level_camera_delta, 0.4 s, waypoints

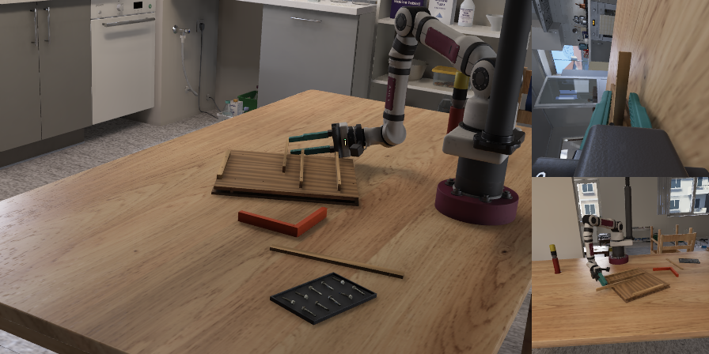R 106 535 1814, -98 20 6, 20 98 -1, 23. Camera 567, 2 32 95, 100 -6 0

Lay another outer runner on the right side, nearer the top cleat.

R503470490500499486500
